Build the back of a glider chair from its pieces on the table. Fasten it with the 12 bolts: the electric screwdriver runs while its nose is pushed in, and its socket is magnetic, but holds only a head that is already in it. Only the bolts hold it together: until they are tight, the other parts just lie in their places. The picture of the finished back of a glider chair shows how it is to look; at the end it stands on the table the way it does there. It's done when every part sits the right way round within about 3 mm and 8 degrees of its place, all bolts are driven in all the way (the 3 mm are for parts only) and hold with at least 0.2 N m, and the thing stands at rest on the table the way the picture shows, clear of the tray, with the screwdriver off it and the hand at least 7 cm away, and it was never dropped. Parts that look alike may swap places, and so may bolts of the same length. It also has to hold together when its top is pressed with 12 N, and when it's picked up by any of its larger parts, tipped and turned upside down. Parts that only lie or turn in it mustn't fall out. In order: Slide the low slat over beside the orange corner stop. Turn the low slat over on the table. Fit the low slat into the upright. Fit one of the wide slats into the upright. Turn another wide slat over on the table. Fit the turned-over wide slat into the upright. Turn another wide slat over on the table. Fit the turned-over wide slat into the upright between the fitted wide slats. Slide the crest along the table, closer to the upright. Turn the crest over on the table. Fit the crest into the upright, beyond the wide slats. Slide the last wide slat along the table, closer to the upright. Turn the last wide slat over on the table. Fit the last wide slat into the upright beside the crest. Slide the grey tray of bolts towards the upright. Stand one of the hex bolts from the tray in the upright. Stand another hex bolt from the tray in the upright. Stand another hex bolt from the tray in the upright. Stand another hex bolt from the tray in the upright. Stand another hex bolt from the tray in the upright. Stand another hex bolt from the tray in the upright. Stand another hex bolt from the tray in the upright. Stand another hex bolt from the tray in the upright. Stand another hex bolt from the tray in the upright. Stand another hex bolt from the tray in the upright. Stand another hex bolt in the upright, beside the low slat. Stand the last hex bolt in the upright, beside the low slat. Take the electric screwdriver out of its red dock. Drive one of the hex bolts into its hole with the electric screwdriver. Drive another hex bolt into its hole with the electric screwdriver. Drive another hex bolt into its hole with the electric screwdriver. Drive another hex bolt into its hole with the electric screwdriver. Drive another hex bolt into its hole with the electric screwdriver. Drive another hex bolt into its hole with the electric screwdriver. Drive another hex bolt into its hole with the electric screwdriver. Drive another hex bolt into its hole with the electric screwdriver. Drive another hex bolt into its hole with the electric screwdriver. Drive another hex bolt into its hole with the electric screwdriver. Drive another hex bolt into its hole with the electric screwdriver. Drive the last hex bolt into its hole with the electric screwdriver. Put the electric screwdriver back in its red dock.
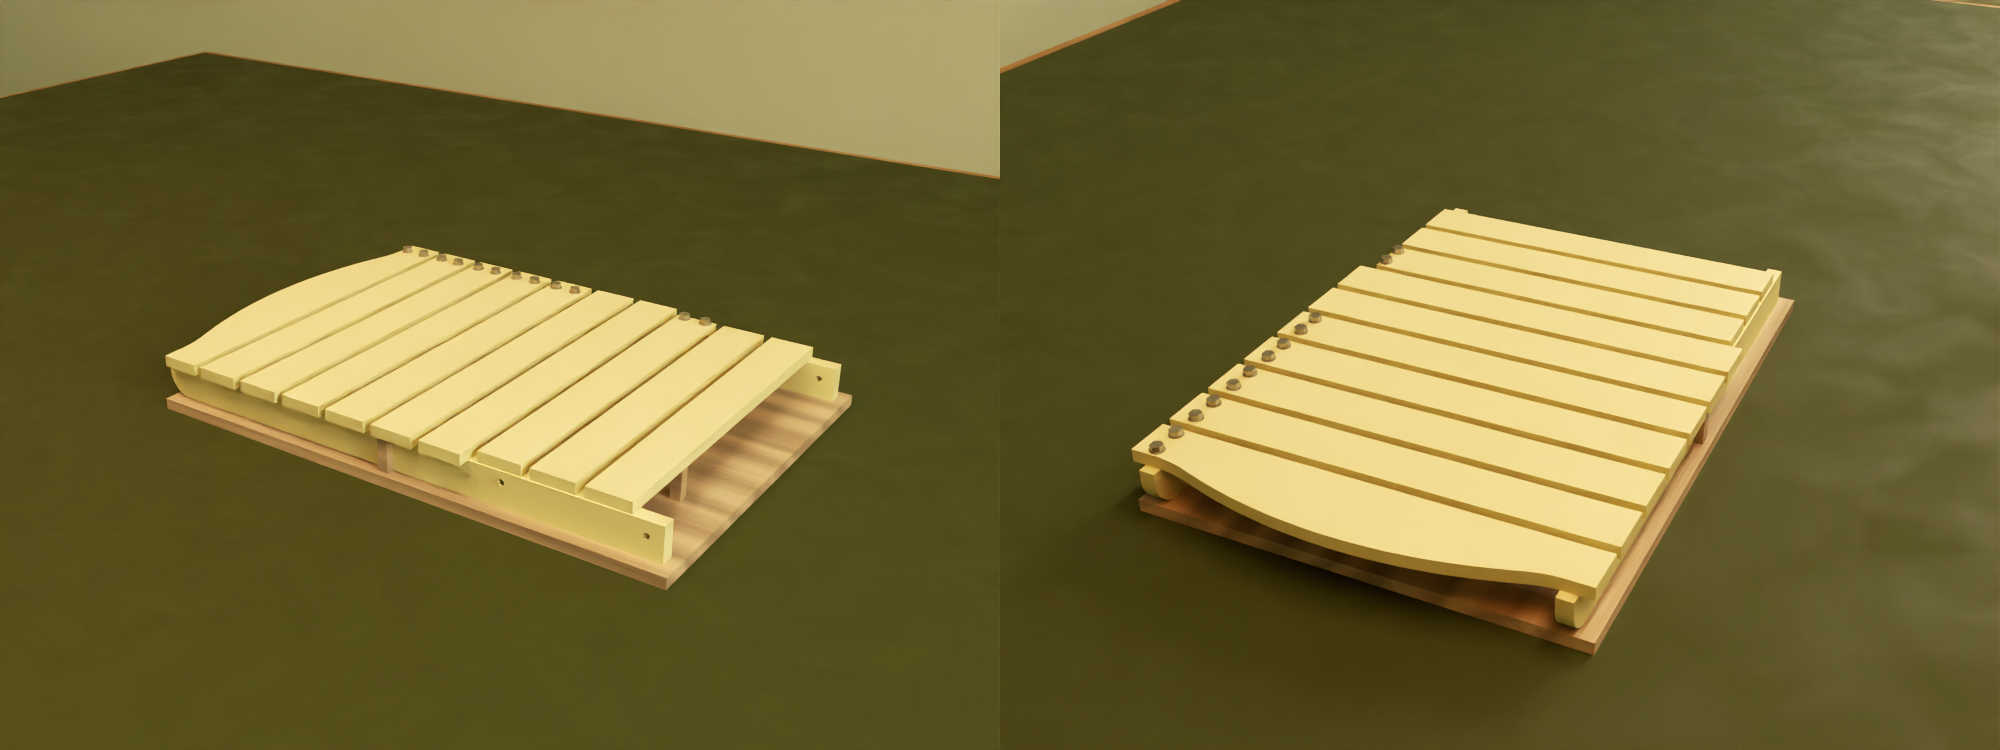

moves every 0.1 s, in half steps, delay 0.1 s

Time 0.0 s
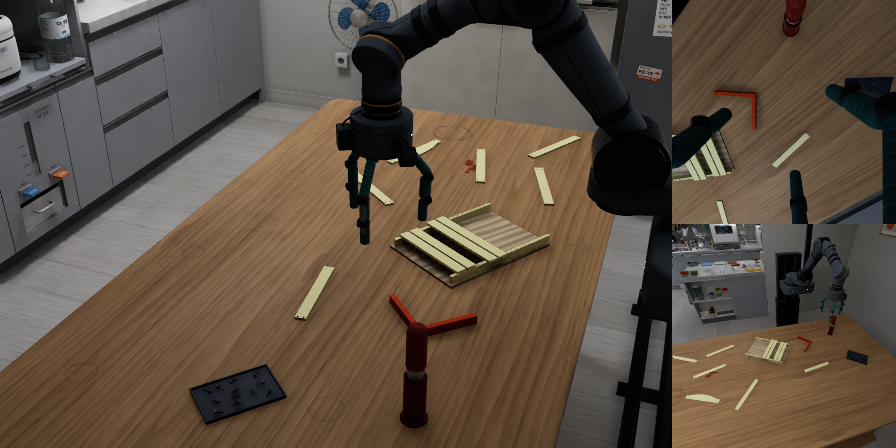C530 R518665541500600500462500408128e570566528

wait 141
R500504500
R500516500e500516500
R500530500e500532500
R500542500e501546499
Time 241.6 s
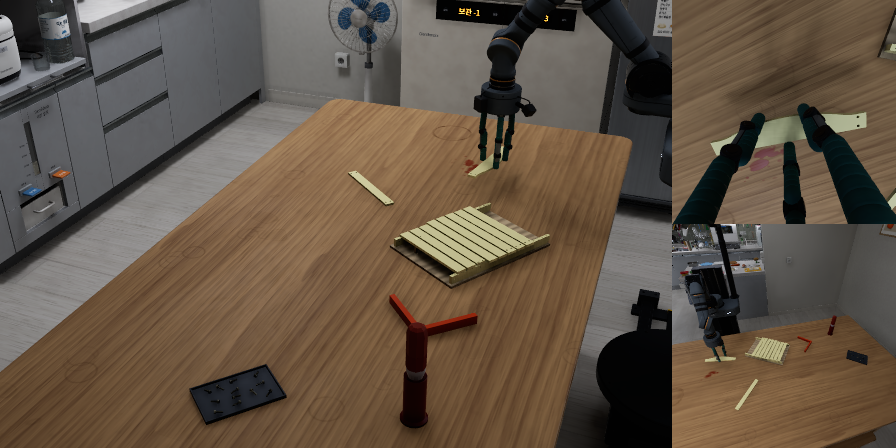C530 R601719722499600500497500400051e639601711

R503494431499462499500
R503498431500462500500
R504500429500462500500
R503500431499464499500
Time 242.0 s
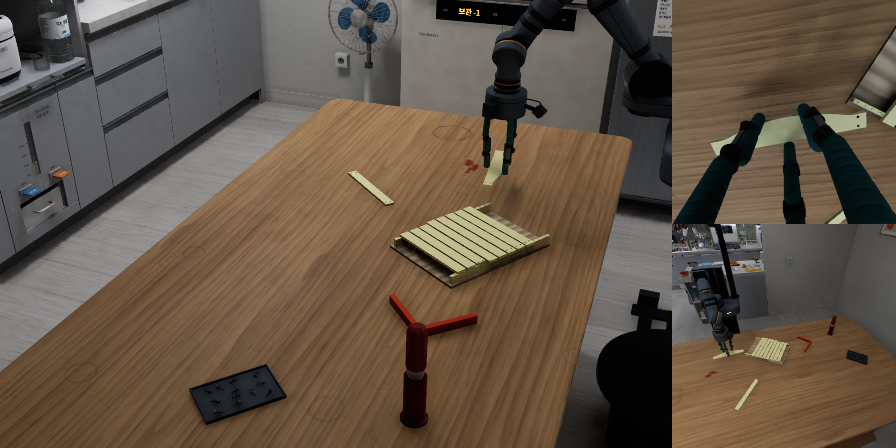C530 R602717707500600500525500403051e640598701

R503500431499464499500
R501500432499462501500
R503498431499462501500
R504498432499462499500
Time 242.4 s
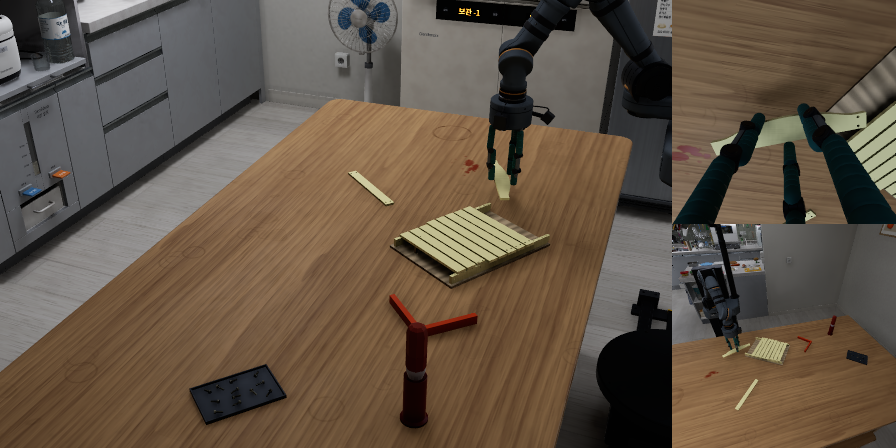C530 R602717692500600500552500414051e640597693

R504500432499462499500
R503500431500462500500
R503500431500464500500
R503502434500464500500
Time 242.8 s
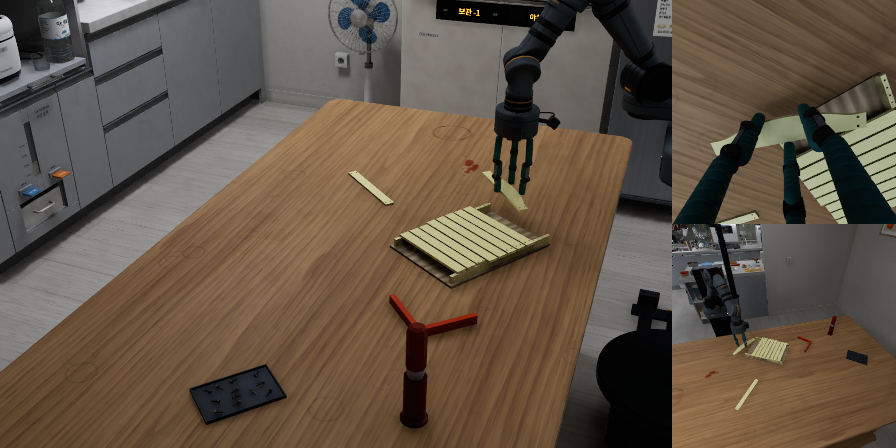C530 R603717677500600500574500433051e640597684

R502508436497466500500
R502510445497470500500
R502508462499480501500
R502504479500488500500
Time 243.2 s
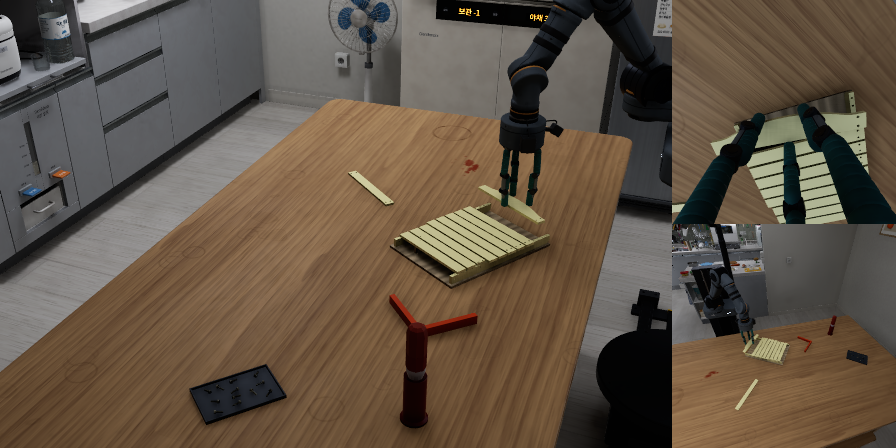C530 R603718663500600500588500453051e639599675

R500502492
hold
R500500500
hold
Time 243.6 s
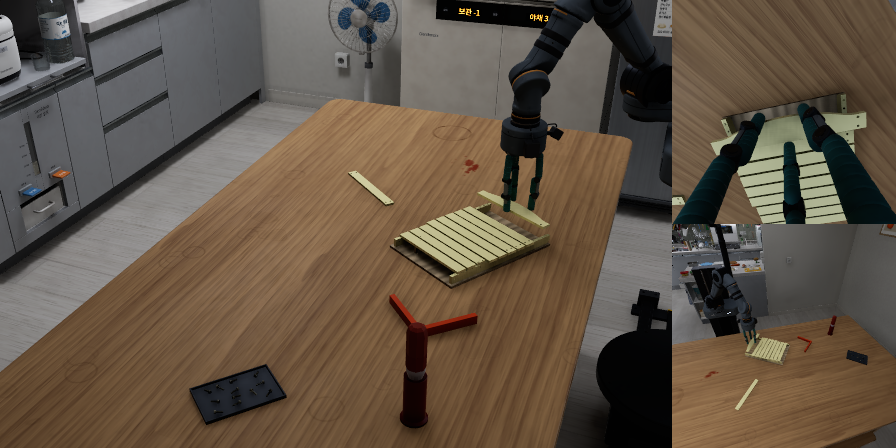C530 R604719660501600500591499458051e639599673

hold
hold
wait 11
R501502501
R503506503
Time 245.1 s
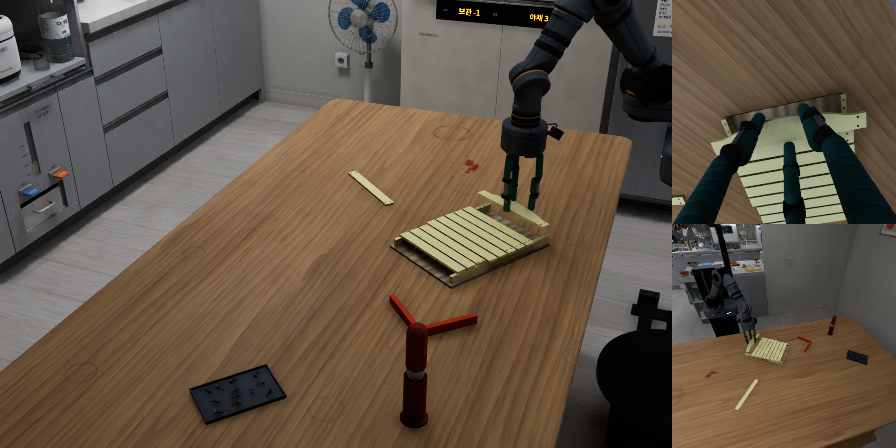C530 R604719660500600500591500458051e639599673

R507512504
R510518507
R510522507
R510522507
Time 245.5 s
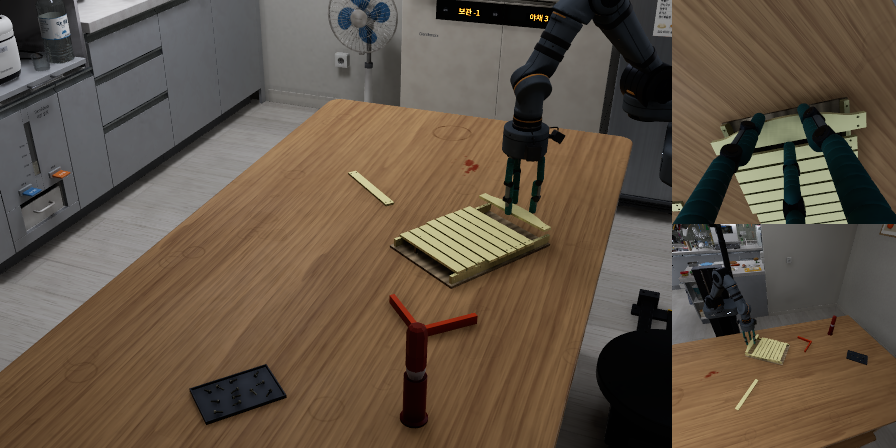C530 R605722662500600500591500458051e638600673

R506520506
R503514503
R501510501
R500508500
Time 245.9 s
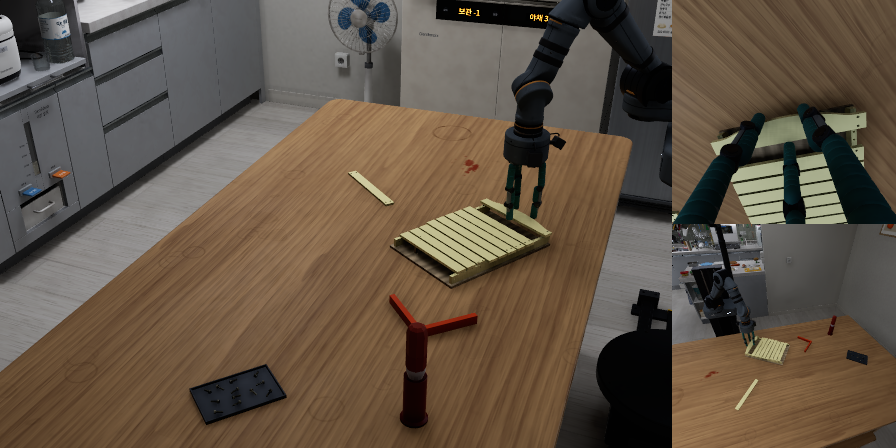C530 R606726663500600500591500458051e636602673

hold
R500504500
hold
R501502499
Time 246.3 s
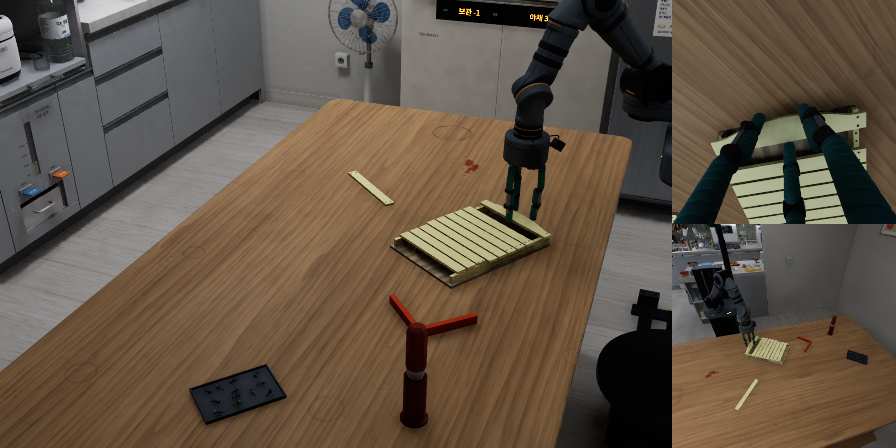C530 R606727663500600500591500458051e635602673

hold
R503500500
R501500501
hold
R500502503
R499502504
hold
R499500501
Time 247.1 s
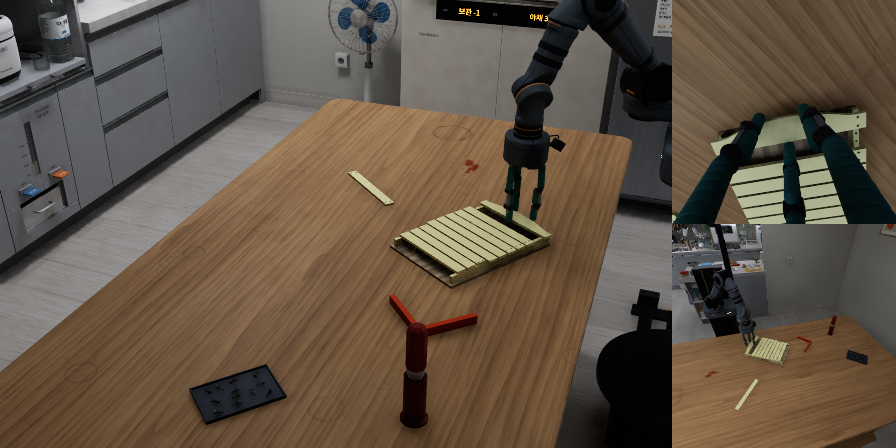C530 R606727663500600500591500458051e635602673

R499500499
hold
hold
R501502501500500500515
